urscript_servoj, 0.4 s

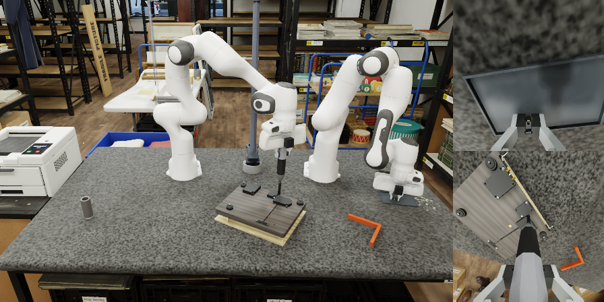R joints 5 4 54 125 -6 51 37, 352 100 273, 3 1 -100, -42 91 0, 32. L joints -52 18 0 161 -3 1 -68, 278 639 20, 0 1 -100, 33 94 0, 6. Camera 1585 -91 879, -90 -3 -44, -3 100 0
servoj([0.0845, 0.0724, 0.9356, 2.1844, -0.1043, 0.8859, 0.6448]) # right
rq_move(152) # right
servoj([-0.9062, 0.3086, -0.0070, 2.8130, -0.0531, 0.0229, -1.1939]) # left
rq_move(236) # left

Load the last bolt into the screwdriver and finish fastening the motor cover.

servoj([0.0846, 0.0735, 0.9353, 2.1874, -0.1056, 0.8812, 0.6458]) # right
rq_move(184) # right
servoj([-0.9045, 0.3253, -0.0082, 2.8081, -0.0514, 0.0112, -1.1895]) # left
rq_move(188) # left
